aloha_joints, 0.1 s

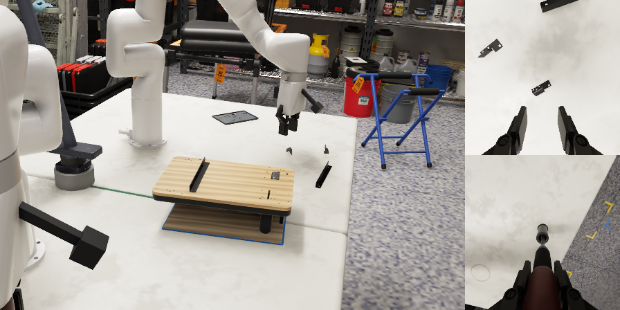R joints -41 4 -9 107 0 70 -71, 373 -710 264, -1 1 -100, 34 -94 -1, 33. L joints 46 16 -59 132 21 42 -52, 497 424 87, 0 -1 -100, -40 -91 0, 45. Camera 670 -1010 610, -22 89 -40, 96 26 5
[0.803, 0.278, -1.024, 2.301, 0.370, 0.727, -0.900, 0.51, -0.723, 0.062, -0.163, 1.863, 0.008, 1.229, -1.235, 0.38]

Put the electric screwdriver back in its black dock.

[0.804, 0.278, -1.025, 2.302, 0.370, 0.726, -0.900, 0.51, -0.722, 0.082, -0.167, 1.944, 0.012, 1.125, -1.239, 0.00]
